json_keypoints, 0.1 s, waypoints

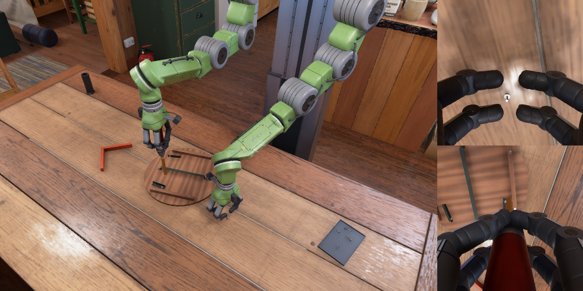R 585 -201 1015, 1 2 -100, 97 24 1, 0, tips 20 -5 145, 18 6 145, -18 8 145, -18 -11 146. L 549 32 782, 0 -3 -100, -96 26 -1, 12, tips 19 14 131, 18 -14 131, -18 -14 131, -18 14 131. Base. Camera 1109 389 1710, -61 -41 -68, -56 83 0
{"right": {"points": [584.7, -202.8, 1135.0, 575.7, -203.1, 1014.9, 595.1, -198.2, 1015.1], "thumb": [19.6, -5.2, 145.4], "index": [18.4, 6.3, 145.2], "middle": [-18.4, 8.2, 145.4], "ring": [-18.4, -10.7, 145.8]}, "left": {"points": [548.7, 35.0, 902.2, 533.1, 36.2, 782.1, 564.3, 27.7, 782.3], "thumb": [18.8, 14.5, 130.6], "index": [18.4, -13.8, 130.6], "middle": [-18.4, -13.7, 130.6], "ring": [-18.4, 14.0, 130.8]}, "base": [0.0, 0.0, 0.000]}

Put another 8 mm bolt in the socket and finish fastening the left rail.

{"right": {"points": [584.3, -201.6, 1136.2, 575.2, -202.0, 1016.1, 594.6, -197.1, 1016.3], "thumb": [18.0, 3.4, 141.3], "index": [18.4, -6.7, 138.9], "middle": [-18.4, -5.1, 138.6], "ring": [-18.4, 3.5, 139.3]}, "left": {"points": [548.0, 32.0, 896.2, 533.0, 34.5, 776.1, 563.6, 26.1, 776.3], "thumb": [18.8, 14.4, 130.6], "index": [18.4, -14.3, 130.9], "middle": [-18.4, -13.4, 130.4], "ring": [-18.4, 13.5, 130.5]}, "base": [0.0, 0.1, 0.000]}
